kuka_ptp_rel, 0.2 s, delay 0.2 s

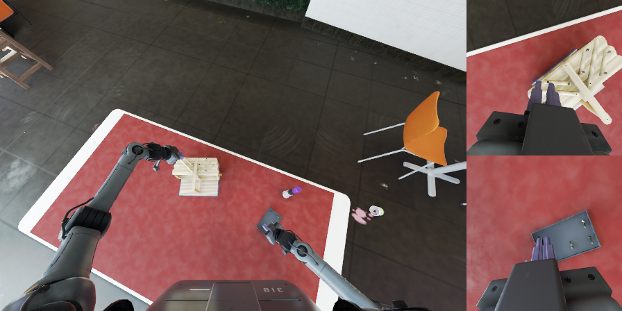R joints -28 34 -36 92 -8 -26 17, 157 -189 63, 24 29 -93, 62 -78 -9, 2. L joints 26 37 -34 65 -54 -25 27, 542 303 207, 28 -27 -92, -76 -65 -4, 13. Torso joints 703. Base. Head 0 69. Camera 216 0 1050, 36 0 -93, 0 -100 0

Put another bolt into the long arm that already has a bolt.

R: PTP_REL {A1 -0.05, A2 -1.70, A3 5.08, A4 1.44, A5 -3.32, A6 4.45, A7 10.90}
R: GRIP(1.0)
L: PTP_REL {A1 -3.81, A2 2.01, A3 0.90, A4 8.24, A5 2.13, A6 2.89, A7 -2.68}
